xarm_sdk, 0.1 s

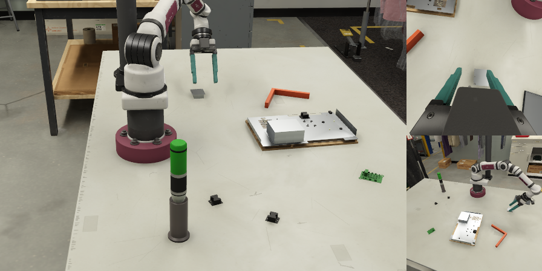R 206 361 819, 2 -59 -81, -100 -7 3, 60. Camera 1 -1324 1496, 11 88 -47, 99 -11 2
arm.set_servo_cartesian([205.8, 361.0, 818.7, 178.2, -35.9, -85.1])
arm.set_gripper_position(641)

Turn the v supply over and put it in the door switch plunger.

arm.set_servo_cartesian([185.1, 375.6, 808.5, 179.8, -37.5, -86.1])
